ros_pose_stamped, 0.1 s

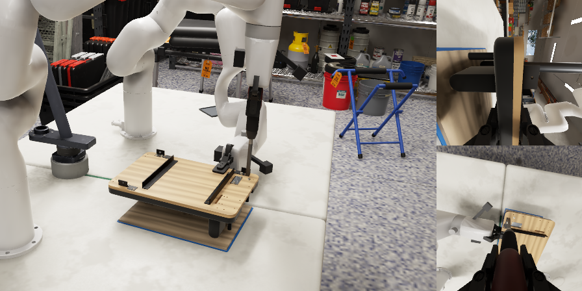R 509 -25 281, -2 -5 -100, 13 -99 5, 33. L 442 -22 86, -13 -99 -3, -1 -3 100, 23. Camera 670 -1010 610, -22 89 -40, 96 26 5
right_pose: {position: {x: 0.5092, y: -0.0246, z: 0.2805}, orientation: {x: 0.997, y: 0.067, z: -0.012, w: 0.027}}
right_gripper: {position: 0.0334}
left_pose: {position: {x: 0.4423, y: -0.0222, z: 0.0857}, orientation: {x: 0.717, y: -0.048, z: -0.045, w: 0.694}}
left_gripper: {position: 0.0227}

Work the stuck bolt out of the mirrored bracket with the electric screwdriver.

right_pose: {position: {x: 0.5096, y: -0.0248, z: 0.2797}, orientation: {x: 0.997, y: 0.067, z: -0.011, w: 0.023}}
right_gripper: {position: 0.0000}
left_pose: {position: {x: 0.4422, y: -0.0233, z: 0.0858}, orientation: {x: 0.724, y: -0.049, z: -0.045, w: 0.686}}
left_gripper: {position: 0.0003}
